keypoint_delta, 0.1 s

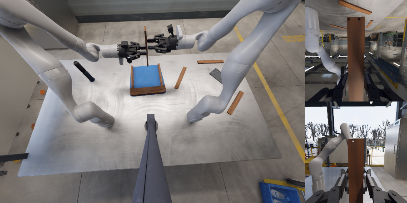R -8 428 525, -100 0 -6, -6 1 100, 46. L -60 469 521, 100 0 6, -6 0 100, 34. Camera 800, 0 93 36, 100 0 0

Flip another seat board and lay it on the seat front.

R495499498500502502501502502 L500500500500500489499500512
